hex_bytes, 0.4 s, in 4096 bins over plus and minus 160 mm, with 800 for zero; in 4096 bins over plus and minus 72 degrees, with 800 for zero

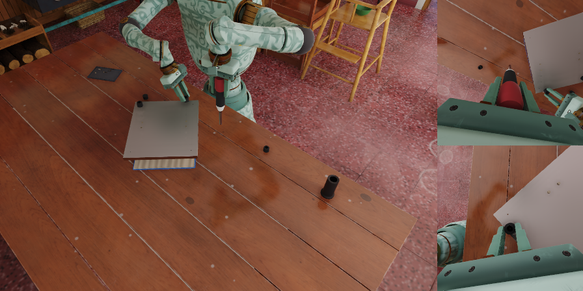R -148 850 1045, 38 91 -19, -46 0 -89, 22. L 0 668 850, 0 100 0, -88 0 47, 37. Base. Camera 972, -1 74 67, 100 1 0

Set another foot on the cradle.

86D7FF840800800800D1A800800800800800800FFF800800800
